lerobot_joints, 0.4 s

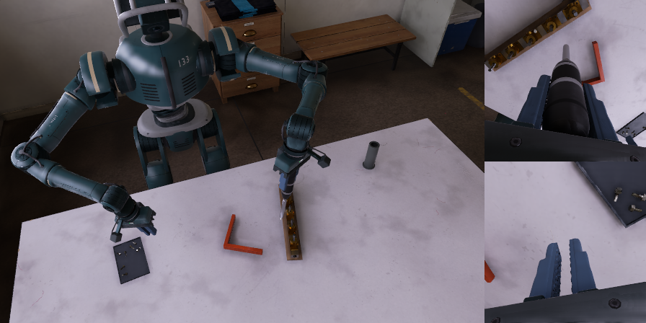R joints 62 49 -81 101 -98 71 -108, 437 -174 93, -3 27 -96, -40 -88 -24, 12. L joints 89 45 -80 80 -86 96 -114, 534 257 279, -2 -12 -99, 50 -86 9, 33. Torso joints 424. Base. Camera 1198 -37 1123, -67 17 -72, 29 96 -5
{"right_j1.pos": 62.4, "right_j2.pos": 49.4, "right_j3.pos": -80.5, "right_j4.pos": 101.2, "right_j5.pos": -98.1, "right_j6.pos": 71.0, "right_j7.pos": -107.6, "right_grip.pos": 11, "left_j1.pos": 89.0, "left_j2.pos": 45.0, "left_j3.pos": -79.9, "left_j4.pos": 79.8, "left_j5.pos": -85.8, "left_j6.pos": 96.1, "left_j7.pos": -114.4, "left_grip.pos": 30, "t1.pos": 424.5, "forward.pos": 0.0, "left.pos": 0.0, "turn_left.pos": 0.0}

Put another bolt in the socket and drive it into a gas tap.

{"right_j1.pos": 62.6, "right_j2.pos": 52.4, "right_j3.pos": -86.0, "right_j4.pos": 97.6, "right_j5.pos": -105.8, "right_j6.pos": 72.2, "right_j7.pos": -138.2, "right_grip.pos": 11, "left_j1.pos": 87.4, "left_j2.pos": 42.0, "left_j3.pos": -83.2, "left_j4.pos": 73.8, "left_j5.pos": -91.8, "left_j6.pos": 95.0, "left_j7.pos": -118.0, "left_grip.pos": 0, "t1.pos": 424.6, "forward.pos": 0.0, "left.pos": 0.2, "turn_left.pos": 0.0}
